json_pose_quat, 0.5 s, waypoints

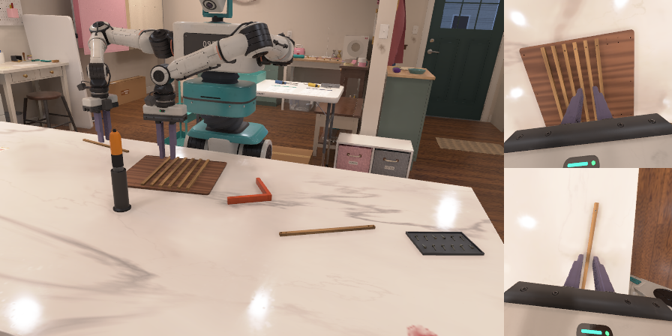R 250 -406 35, 0 0 -100, -98 21 0, 24. L 411 -37 70, 0 1 -100, 15 -99 -1, 25. Base. Camera 1454 561 495, -89 -26 -37, -30 95 4
{"right": {"position": [0.250, -0.406, 0.035], "rotation": [0.001, 0.627, -0.779, -0.001], "gripper": 0.024}, "left": {"position": [0.411, -0.037, 0.070], "rotation": [0.005, -0.997, -0.077, 0.001], "gripper": 0.025}, "base": [0.000, 0.000, 0.000]}

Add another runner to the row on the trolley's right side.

{"right": {"position": [0.249, -0.408, 0.015], "rotation": [0.001, 0.627, -0.779, 0.000]}, "left": {"position": [0.403, 0.077, 0.101], "rotation": [0.007, -0.997, -0.076, 0.003]}}
